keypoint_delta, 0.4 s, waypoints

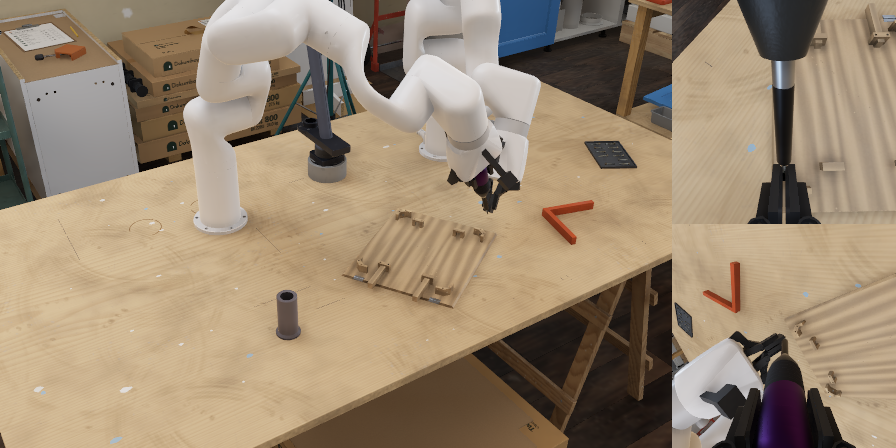R 278 743 1352, 27 82 51, -75 51 -42, 35. L 335 876 1461, -27 82 -51, -88 0 47, 2. Camera 983, 0 54 84, 100 0 0

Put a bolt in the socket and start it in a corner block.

R500499500474518485526483514 L499497498504500498496500502
